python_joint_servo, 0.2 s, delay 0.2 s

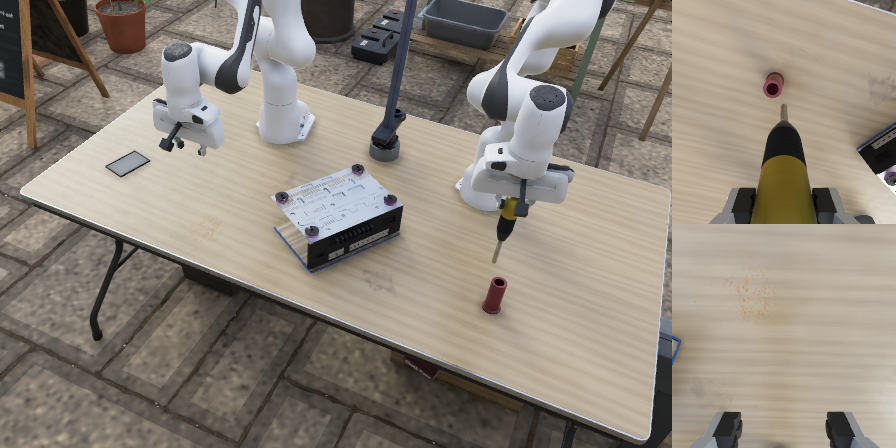R joints -15 -5 14 141 2 44 -3, 530 -373 230, 0 0 -100, 0 -100 0, 56. L joints 21 -24 -33 140 -14 61 12, 478 465 329, -1 0 -100, 25 -97 0, 37. Camera 1611 505 1215, -68 -28 -68, -42 91 5
right.servo_j([-0.265, -0.084, 0.238, 2.456, 0.028, 0.767, -0.049])
right.gripper.move(0.056)
left.servo_j([0.364, -0.410, -0.572, 2.438, -0.245, 1.073, 0.203])
left.gripper.move(0.037)

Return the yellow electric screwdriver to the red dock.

right.servo_j([-0.265, -0.084, 0.238, 2.455, 0.029, 0.768, -0.050])
left.servo_j([0.358, -0.322, -0.630, 2.425, -0.230, 0.990, 0.144])
left.gripper.move(0.000)
